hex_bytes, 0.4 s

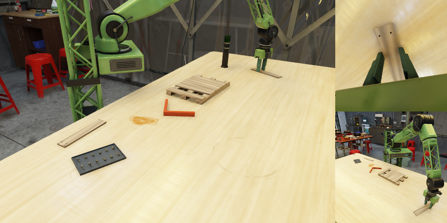R 590 501 1552, -1 100 0, 83 0 56, 38. Base. Camera 506, 0 45 89, 100 0 0

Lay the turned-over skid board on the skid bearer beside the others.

8008017DD800800800FF1800800800
